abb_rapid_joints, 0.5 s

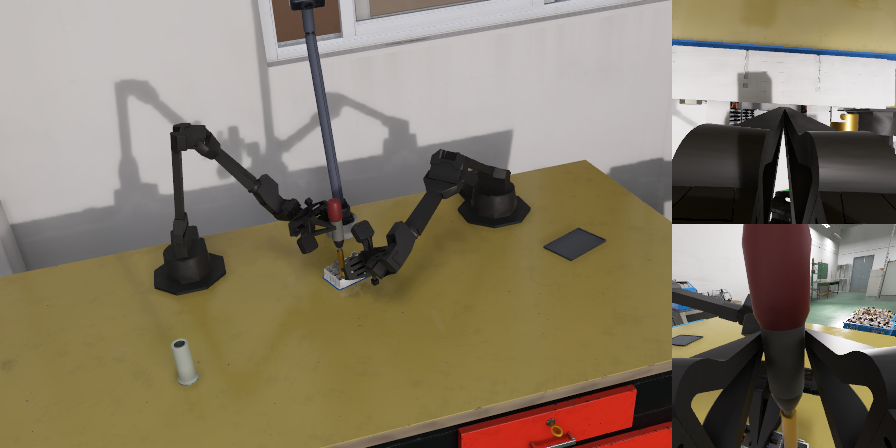R joints 80 9 133 48 -65 153, 275 -63 183, 80 60 3, 60 -80 0, 31. L joints 50 57 54 58 95 -118, 252 -30 39, -83 -33 -45, 37 -93 1, 0. Camera 1875 -343 1095, -86 15 -49, 23 97 -10
T_ROB_R: MoveAbsJ [79.5,9.1,133.4,48.3,-64.8,152.8], vmax, fine, tool0;
T_ROB_R: g_MoveTo 31.2;
T_ROB_L: MoveAbsJ [50.3,57.0,54.4,58.2,95.3,-117.8], vmax, fine, tool0;
T_ROB_L: g_MoveTo 0.0;

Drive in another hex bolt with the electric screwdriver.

T_ROB_R: MoveAbsJ [79.4,7.3,133.1,49.2,-63.0,150.8], vmax, fine, tool0;
T_ROB_R: g_MoveTo 20.8;
